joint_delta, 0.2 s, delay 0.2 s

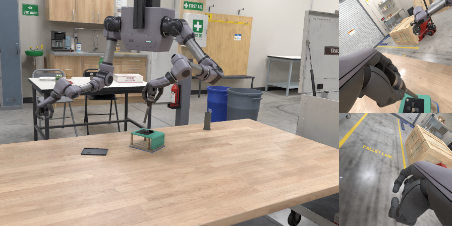R joints 2 6 83 -23 -62 64, 478 -383 32, 7 7 -100, 58 -81 -1, 2, tips 15 34 109, 22 59 110, 5 43 74, -11 40 66, -27 38 59. L joints -2 45 121 83 -70 -39, 422 276 230, 6 -24 -97, -46 85 -24, 25, tips 15 -28 124, 22 -68 125, 5 -68 125, -12 -43 56, -28 -40 51. Torso joints 527. Base. Camera 1878 1075 560, -88 -42 -23, -44 90 6

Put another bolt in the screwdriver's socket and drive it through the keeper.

R500500500500500500500t500500500i500500500m500500500r500500500l500500500 L500501501501501501485t503471489i500515495m499514494r500501501l500501500 B500499500
